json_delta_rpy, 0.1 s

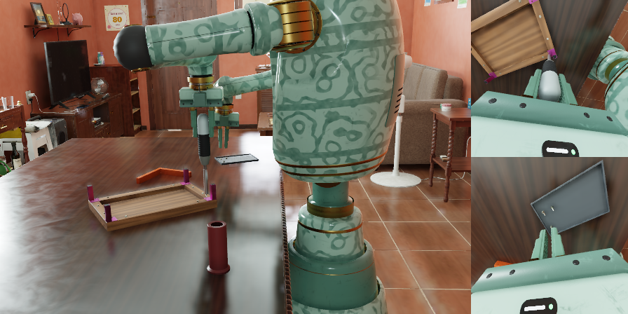R 469 -361 68, 4 4 -100, -91 -41 -5, 9. L 327 99 217, 1 -2 -100, -95 -30 0, 32. Base. Camera -227 1250 483, 36 -90 -26, -93 -37 -3

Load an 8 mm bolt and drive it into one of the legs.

{"right": {"position": {"x": -1.0, "y": -6.7, "z": -3.7}, "rotation": {"roll": -0.5, "pitch": 0.7, "yaw": 4.1}, "grip": 0.09}, "left": {"grip": 0.21}}
